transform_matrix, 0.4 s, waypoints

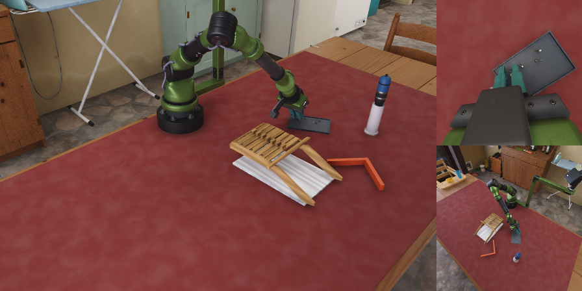R 285 320 25, -6 56 -83, 99 11 1, 13. Camera 985 -755 771, -59 56 -58, 69 73 1
matrix: -0.097 0.994 -0.059 0.285 0.821 0.113 0.560 0.320 0.563 0.005 -0.827 0.025; gripper: 0.013

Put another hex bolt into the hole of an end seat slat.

matrix: -0.097 0.994 -0.059 0.286 0.821 0.113 0.559 0.321 0.562 0.006 -0.827 0.020
